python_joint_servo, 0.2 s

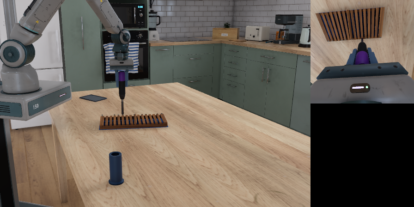R joints -15 32 30 116 -25 38 -52, 403 286 181, -1 0 -100, -91 -41 1, 31. Torso joints 564. Base. Camera 990 -1157 513, -27 93 -27, 96 28 0
arm.servo_j([-0.258, 0.561, 0.532, 2.030, -0.437, 0.668, -0.914])
arm.gripper.move(0.031)
torso.move(0.564)
base.move(0.000, 0.000, 0.000)

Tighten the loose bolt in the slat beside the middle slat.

arm.servo_j([-0.258, 0.562, 0.531, 2.031, -0.437, 0.667, -0.914])
arm.gripper.move(0.022)
